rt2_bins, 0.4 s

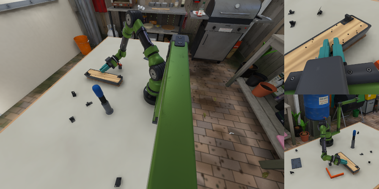R 452 -109 61, 56 76 -34, 81 -59 0, 11. Camera -3 427 540, 14 -60 -78, -97 -23 0

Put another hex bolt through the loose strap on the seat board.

0 128 128 128 128 128 128 233
